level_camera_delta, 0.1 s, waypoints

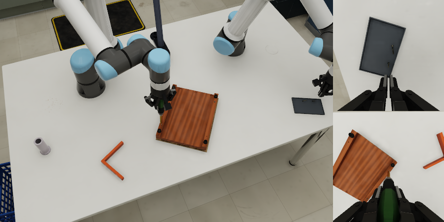R -24 1006 697, 0 100 2, -94 1 -35, 28. L 773 1155 871, -1 100 -1, -21 0 98, 4. Camera 1228, 0 83 55, 100 0 0

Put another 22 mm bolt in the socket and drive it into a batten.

R500500500501500499472 L500500500500500500503
